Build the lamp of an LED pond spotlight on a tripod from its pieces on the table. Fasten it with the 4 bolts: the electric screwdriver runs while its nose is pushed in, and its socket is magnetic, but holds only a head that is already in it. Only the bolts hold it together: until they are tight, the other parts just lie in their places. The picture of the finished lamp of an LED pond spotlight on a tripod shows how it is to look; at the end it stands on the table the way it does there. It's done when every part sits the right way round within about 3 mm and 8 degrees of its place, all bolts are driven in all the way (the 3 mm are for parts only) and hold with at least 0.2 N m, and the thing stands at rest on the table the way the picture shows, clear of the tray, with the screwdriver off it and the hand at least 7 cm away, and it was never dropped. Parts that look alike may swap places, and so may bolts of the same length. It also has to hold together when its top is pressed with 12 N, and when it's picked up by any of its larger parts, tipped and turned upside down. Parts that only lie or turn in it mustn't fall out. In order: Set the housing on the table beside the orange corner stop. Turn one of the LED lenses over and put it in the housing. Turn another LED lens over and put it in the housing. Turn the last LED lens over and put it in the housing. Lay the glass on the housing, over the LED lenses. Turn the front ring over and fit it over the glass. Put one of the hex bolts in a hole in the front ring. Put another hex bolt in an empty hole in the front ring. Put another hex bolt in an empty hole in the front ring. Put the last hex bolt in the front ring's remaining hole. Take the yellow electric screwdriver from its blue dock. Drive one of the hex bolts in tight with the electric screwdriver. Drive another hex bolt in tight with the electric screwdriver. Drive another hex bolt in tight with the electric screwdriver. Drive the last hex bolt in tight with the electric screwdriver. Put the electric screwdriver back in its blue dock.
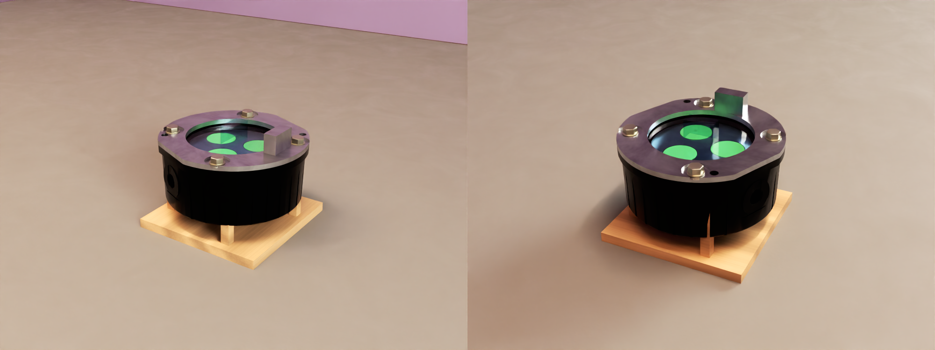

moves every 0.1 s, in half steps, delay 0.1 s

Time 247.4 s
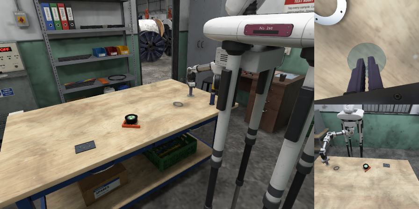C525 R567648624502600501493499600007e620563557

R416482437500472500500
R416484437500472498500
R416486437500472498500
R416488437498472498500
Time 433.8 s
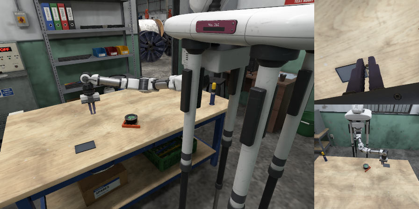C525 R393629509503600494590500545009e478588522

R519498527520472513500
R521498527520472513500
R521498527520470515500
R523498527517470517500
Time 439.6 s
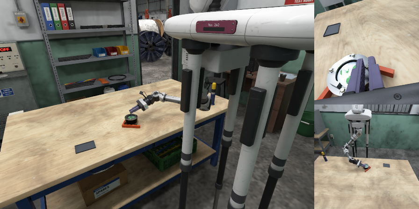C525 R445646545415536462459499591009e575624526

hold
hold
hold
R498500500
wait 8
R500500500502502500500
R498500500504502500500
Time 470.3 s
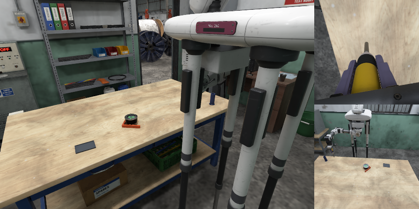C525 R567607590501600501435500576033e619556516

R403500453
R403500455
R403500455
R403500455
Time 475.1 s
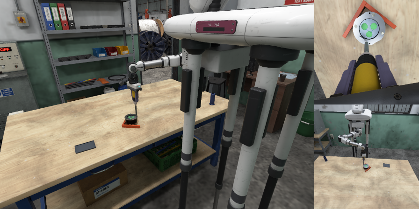C525 R457621539501600501435500576033e546556556

hold
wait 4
R500500500
R500502500
R500504500
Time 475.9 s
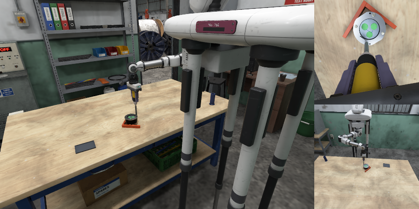C525 R457621539500600501435500576033e546556556

R500504500
R500504500
R500504500
R498502500
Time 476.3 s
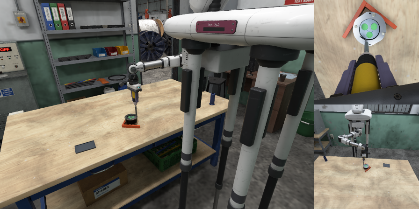C525 R457622539501600501435500576033e546557556

R500502500
R500504500
hold
hold
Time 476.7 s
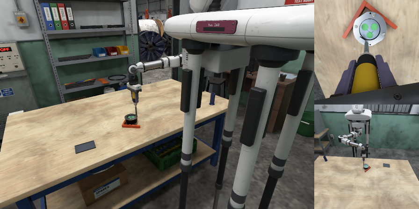C525 R457623538501600501435500576033e545557556

hold
R500506500
hold
hold
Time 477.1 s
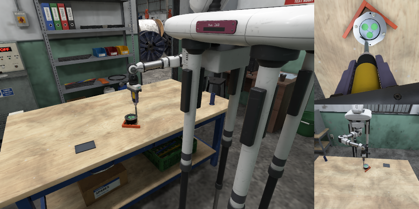C525 R457623538501600501435500576033e545557556

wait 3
R500510502
R500514500
R500516500
R500516500
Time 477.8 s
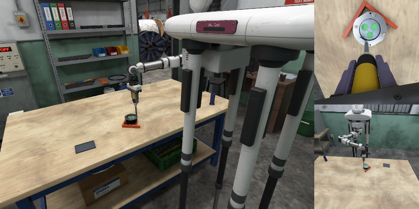C525 R457624538501600501435500576033e545557556

R500520502
hold
R498522502
hold
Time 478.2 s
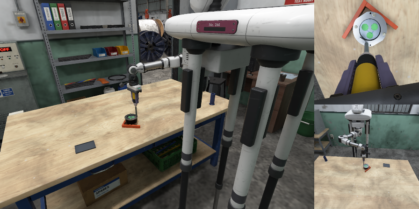C525 R457624538501600501435500576033e545558556

R500524500
hold
hold
hold
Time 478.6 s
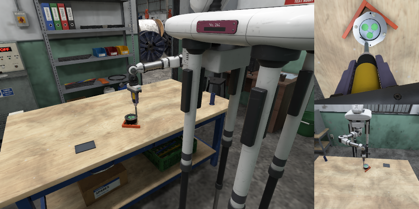C525 R457624538501600501435499576033e545558556

hold
hold
hold
R500524502
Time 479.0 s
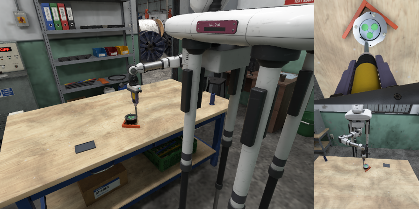C525 R457624538501600501435500576033e545558556

hold
hold
hold
hold
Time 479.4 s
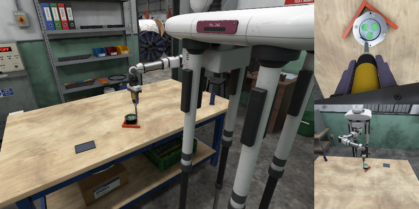C525 R457625538501600501435500576033e545558556

hold
R498524502
hold
hold
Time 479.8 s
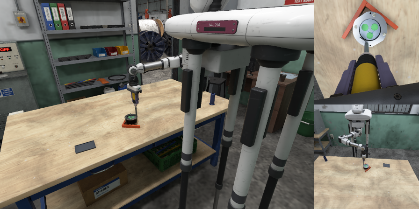C525 R457625538501600501435500576033e545558556

R500524502
hold
hold
hold
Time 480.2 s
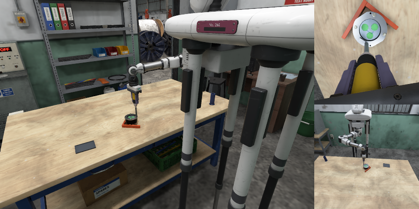C525 R457625538501600501434500575033e545558556

hold
R500524502
hold
hold
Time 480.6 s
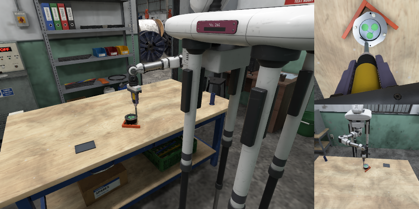C525 R457625538501600501435500576033e545558556

hold
hold
hold
hold
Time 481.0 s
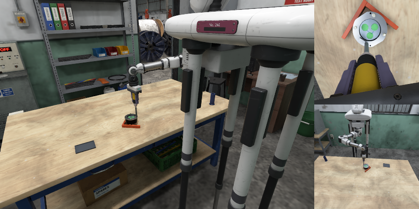C525 R457625538501600501435500576033e545558556

Re492438494
hold
R494524500502500494500
R482522497507500478500
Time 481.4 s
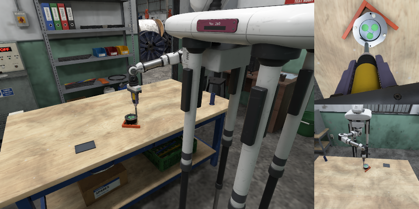C525 R457625538501600501435500576033e542549555

R470520495509500466500
R468520493511500462500
R468520493511500462500
R468520493509500462500
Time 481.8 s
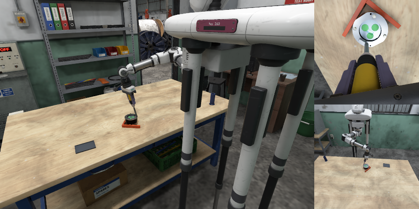C525 R452626537522597506436510576033e525547552

R472516495509500466500
R478512495507500476500
R488502498504500488500
R500490500500500502500
